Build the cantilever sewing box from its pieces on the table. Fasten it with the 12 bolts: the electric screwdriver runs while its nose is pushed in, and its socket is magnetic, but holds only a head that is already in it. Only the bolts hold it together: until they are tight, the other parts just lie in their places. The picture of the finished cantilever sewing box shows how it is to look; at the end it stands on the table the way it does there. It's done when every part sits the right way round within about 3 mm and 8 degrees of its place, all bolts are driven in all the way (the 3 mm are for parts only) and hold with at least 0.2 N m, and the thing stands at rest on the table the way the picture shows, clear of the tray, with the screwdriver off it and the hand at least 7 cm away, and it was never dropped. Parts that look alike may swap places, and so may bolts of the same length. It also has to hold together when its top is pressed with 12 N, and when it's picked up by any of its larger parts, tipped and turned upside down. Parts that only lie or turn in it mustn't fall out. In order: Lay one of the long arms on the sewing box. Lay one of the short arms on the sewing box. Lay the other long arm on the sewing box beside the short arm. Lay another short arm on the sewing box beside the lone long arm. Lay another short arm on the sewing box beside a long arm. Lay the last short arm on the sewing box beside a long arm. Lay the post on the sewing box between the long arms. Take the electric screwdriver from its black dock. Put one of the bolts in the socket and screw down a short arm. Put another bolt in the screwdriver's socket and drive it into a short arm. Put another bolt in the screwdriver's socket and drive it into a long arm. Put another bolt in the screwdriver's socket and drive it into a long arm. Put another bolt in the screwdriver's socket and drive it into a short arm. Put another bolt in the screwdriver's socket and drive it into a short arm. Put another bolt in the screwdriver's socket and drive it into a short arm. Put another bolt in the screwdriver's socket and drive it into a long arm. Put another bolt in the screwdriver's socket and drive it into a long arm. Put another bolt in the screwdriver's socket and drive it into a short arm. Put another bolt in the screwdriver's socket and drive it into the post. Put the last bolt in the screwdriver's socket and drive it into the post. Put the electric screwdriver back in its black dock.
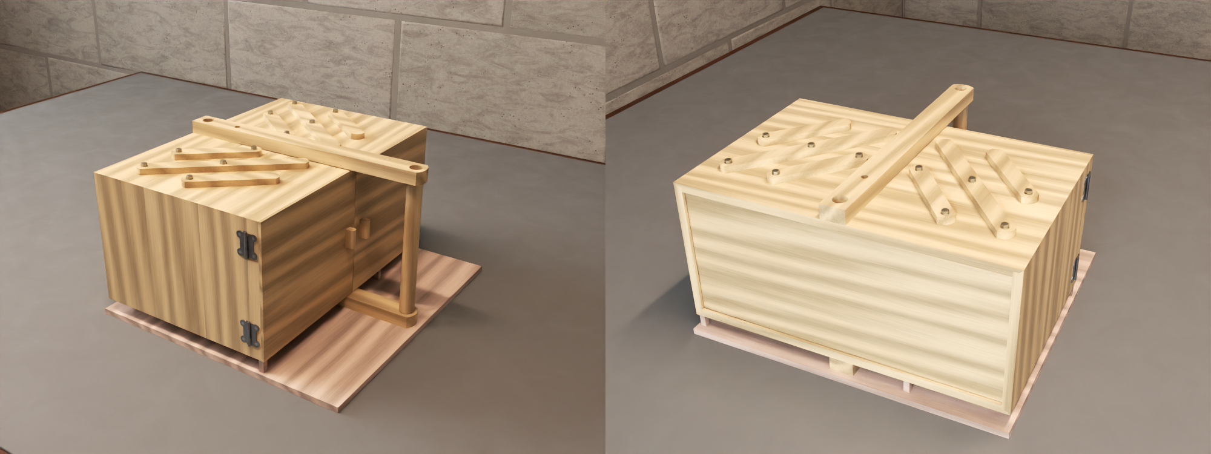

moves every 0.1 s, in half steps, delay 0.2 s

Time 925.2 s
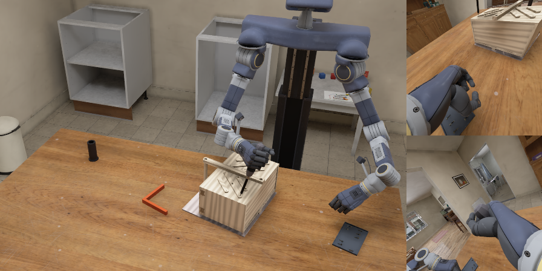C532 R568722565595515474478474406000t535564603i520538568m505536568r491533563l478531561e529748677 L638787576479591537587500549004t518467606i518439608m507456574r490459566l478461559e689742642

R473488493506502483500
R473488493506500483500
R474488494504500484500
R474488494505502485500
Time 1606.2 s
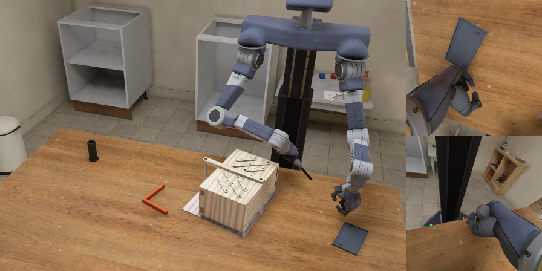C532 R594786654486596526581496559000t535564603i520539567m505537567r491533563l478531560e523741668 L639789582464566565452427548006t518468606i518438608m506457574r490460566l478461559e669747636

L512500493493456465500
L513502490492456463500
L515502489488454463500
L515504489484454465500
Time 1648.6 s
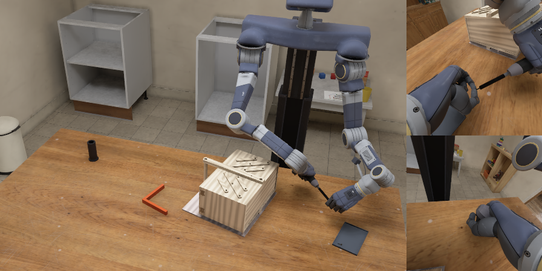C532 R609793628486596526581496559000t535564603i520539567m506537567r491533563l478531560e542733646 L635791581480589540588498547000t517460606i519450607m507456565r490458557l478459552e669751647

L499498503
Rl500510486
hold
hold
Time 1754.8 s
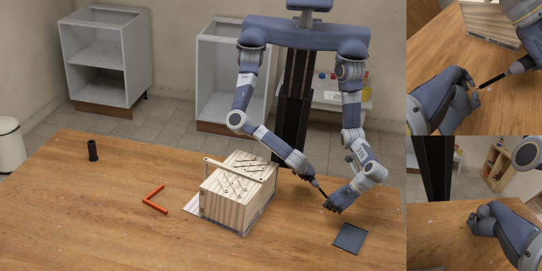C532 R609793628486596526581496559000t535564602i520539567m505537567r491533563l478531560e542734647 L636791581497592540587483546004t517467606i518439608m506456572r490460566l479461559e667751646

R494492513499502498500 L500474496m500501501
R492488514500506500500 L501468497m500501501
R494480513504512500500 L499464498
R497470506507520500500 L500462500499500503500
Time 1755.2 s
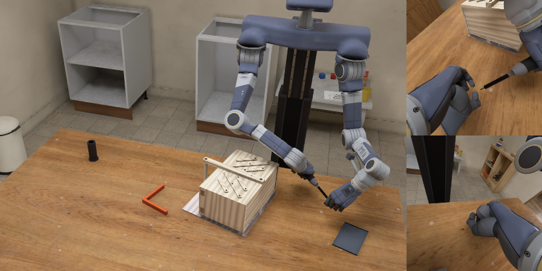C532 R608792630487595527582496557000t535564602i520539567m505537567r491533563l478531560e540735649 L636785580497592540587483546004t517467606i518439608m506456574r490460566l479461559e667750643

R502460496512528500500e482498506 L500462500
R506452487513534499500 L500462500
R509444476516540500500 L499462503e511492487
R511438471520542498500 L499462503499500503500
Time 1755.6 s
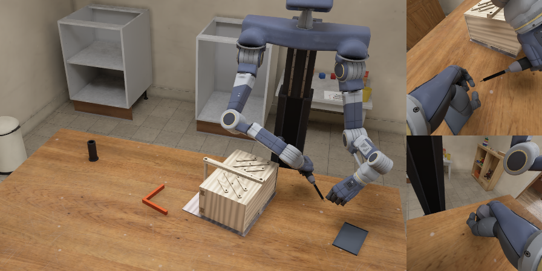C532 R608785631491593536590492542000t535564602i520539567m505537567r491533563l478531560e537736651 L636778579496592539587484546004t517467606i518439608m506457574r490460566l479461559e668750642

R506436466520542498500 L501462502
R503434466522542499500 L498460501
R500428465524540498500 L498462501499500503500
R497426463523540496500e485488495 L500464500500498504500
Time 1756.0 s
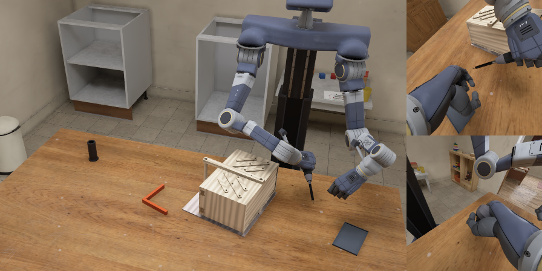C532 R611770623508584553599487505000t535564602i520539567m505537567r491533563l478531560e534735651 L636769579495592539588486546004t517467606i518439608m506457574r490460566l479461559e670748639

R495422459525540495500 L502474499500498504500
R490420459527540494500l499510486 L502484499499500505500
R486420460528538493500 L502498499499500505500
R483420459530538492500 L502512499499500505500
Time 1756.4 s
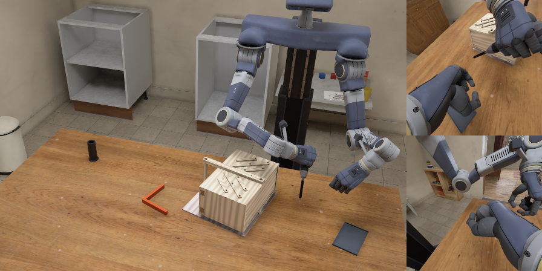C532 R611752614529571564595486472000t535564602i520539567m505537567r491533563l478531560e531733651 L637763578491592539588489547004t517467606i518439608m506457574r490460566l479461559e670747637

R477420456529536490500e479490496 L502524499499498505500
R470422457531534489500 L502530499500498504500
R466424457531534486500 L502534499500500504500
R461428458531532486500 L502534499
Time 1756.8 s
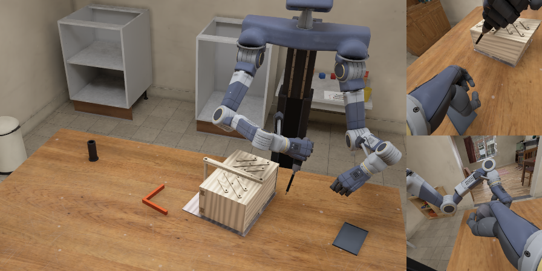C532 R607734604552552568582490444000t535564602i520539567m505537567r491533563l478531560e528732650 L637768577487591538588493547004t517467606i518439608m506457574r490460566l479461559e670748639

R458436460533530485500 L501534502499500503500
R455442462532528484500 L501534502498498504500
R449448465533526481500e483496510 L502534499
R446456467532526479500 L502534499499500503500
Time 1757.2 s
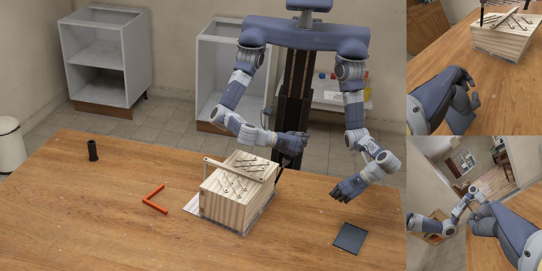C532 R599718594573527563566499425000t535564603i520539567m505537567r491533563l478531560e525731652 L637776577484591538588496548004t517467606i518439608m506457574r490460566l479461559e669749641

R443466470530524480500 L503532501499500503500
R444476475528520481500 L503528501498498504500
R451488480525516483500 L503522501498498504500
R464498486518512487500l500510486 L501518502499498503500
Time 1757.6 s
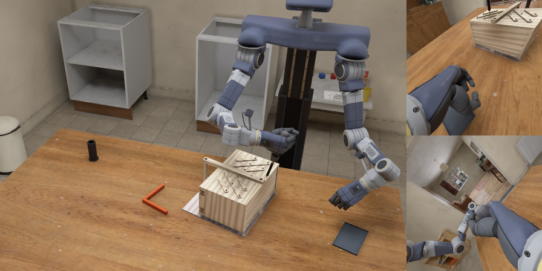C532 R586710585586499552552509415000t535564603i520539567m505537567r491533563l478531560e522733656 L638784576482591537587498548004t517467606i518439608m506457574r490460566l479461559e669750643

R475506493511508491500 L501512502499500503500
R486508499507504496500 L503506501
R494508501
R498506501
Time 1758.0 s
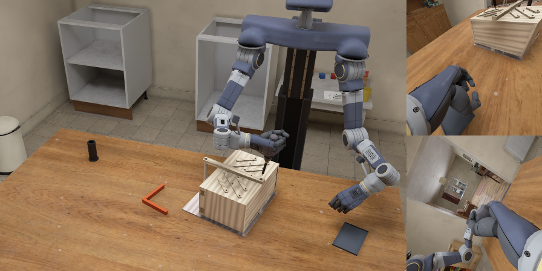C532 R581710583588487545547515413000t535564602i520539567m505537567r491533563l478531560e522735658 L638787576480591537587500549004t517467606i518439608m506457574r490460566l479461559e669750643

R501504502m500507492
R502502503 L499498503
hold
R500500504
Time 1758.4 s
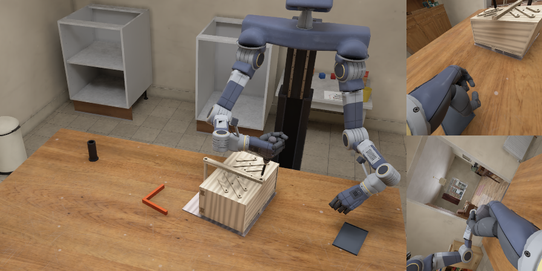C532 R580712582588487545547515413000t535564602i520539567m506537566r491533563l478531560e522735659 L638787576480591537587500549004t517467606i518439608m506457574r490460566l479461559e669750643

Rl499510487
Rm500507493
hold
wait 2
Ri501506492
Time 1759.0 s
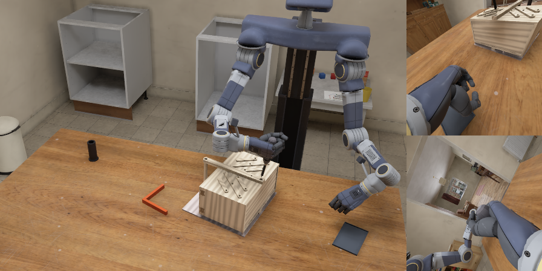C532 R580712582588487545547515413000t535564602i520539567m506537567r491533563l478531560e522735659 L638787576480591537587500549004t517467606i518439608m506457574r490460566l479461559e669750643

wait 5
Ri501506493
hold
Rl500510487
hold
hold
hold
Ri500506493
hold
hold
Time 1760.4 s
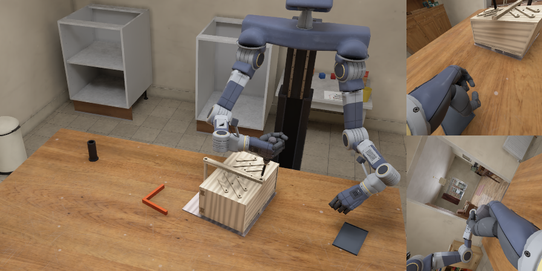C532 R580712582588487545547515413000t535564602i520539567m505537567r491533563l478531560e522735659 L638787576480591537587500549004t517467606i518439608m506457574r490460566l479461559e669750643

hold
hold
Rm499508493l499510487
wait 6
Rm500507493
hold
hold
hold
hold
hold
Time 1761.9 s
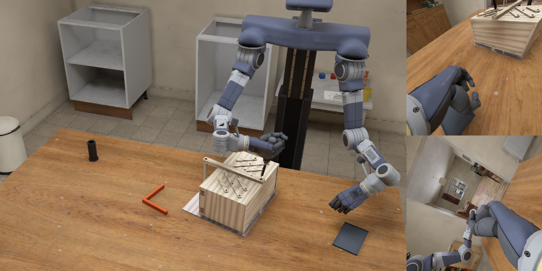C532 R580712582588487545547515413000t535564602i520539567m505537567r491533563l478531560e522735659 L638787576480591537587500549004t517467606i518439608m506457574r490460566l479461559e669750643

hold
Ri501506493m500507493
hold
hold
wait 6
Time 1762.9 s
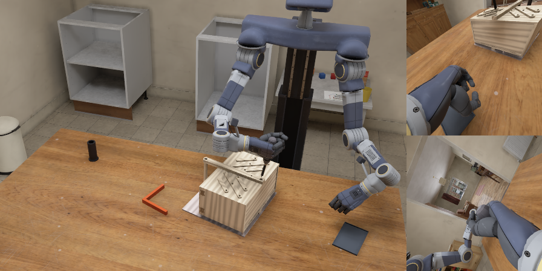C532 R580712582588487545547515413000t535564602i520539567m505537567r491533563l478531560e522735659 L638787576480591537587500549004t517467606i518439608m506457574r490460566l479461559e669750643

hold
hold
hold
hold
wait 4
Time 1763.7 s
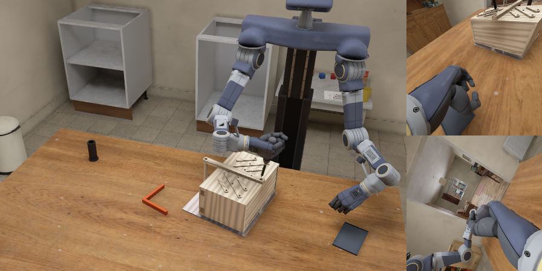C532 R580712582588487545547515413000t535564602i520539567m505537567r491533563l478531560e522735659 L638787576480591537587500549004t517467606i518439608m506457574r490460566l479461559e669750643

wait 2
R499500503
R499502503
R502506503499500503500
R502510503m501507492
R500510504l500510487
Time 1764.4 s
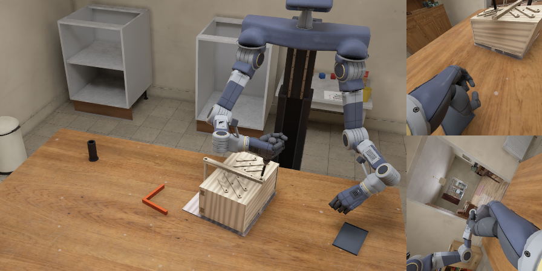C532 R580713582588487545547515413000t535564602i520539567m505537567r491533563l478531560e522735659 L638787576480591537587500549004t517467606i518439608m506457574r490460566l479461559e669750643

R500510504
R499508503
R499504503499498503500m500507493
R501502502
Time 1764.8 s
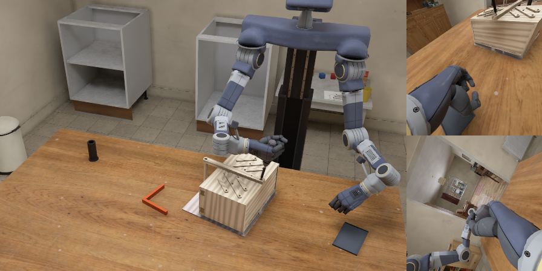C532 R580716583588487545547515413000t535564602i520539566m506537566r491533562l478531560e523736659 L638787576480591537587500549004t517467606i518439608m506457574r490460566l479461559e669750643

R501502502m499507493
R502502503
R502500503
R503500501l499510487
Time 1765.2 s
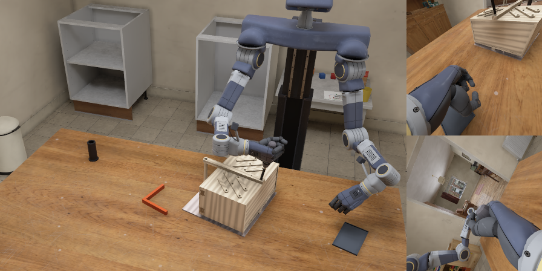C532 R580717582588488546547516413000t535564602i520539567m505537567r491533563l478531560e523736659 L638787576480591537587500549004t517467606i518439608m506457574r490460566l479461559e669750643

hold
R499498503497502499500
R498498508495502499500
R497498518490500499500i500507494
